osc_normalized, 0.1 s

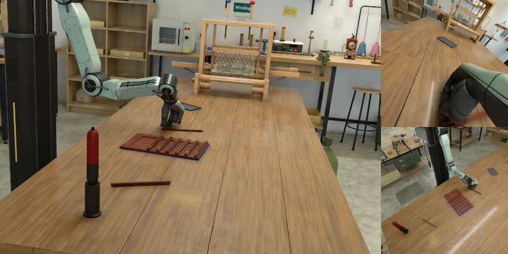R 513 107 -3, -20 2 -98, 19 98 -2, 0, tips 22 46 128, 25 67 130, 8 53 82, -13 50 73. Base. Camera 1140 -1741 566, -26 93 -28, 96 29 7

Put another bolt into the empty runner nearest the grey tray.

[0.000, 0.000, 0.000, 0.000, 0.000, 0.000, 1.00, 0.000, 0.000, 0.000, 0.000, -0.009, -0.004, 0.000, 0.000, 0.000, 0.000, 0.000, 0.000, 0.000, 0.000, 0.000]
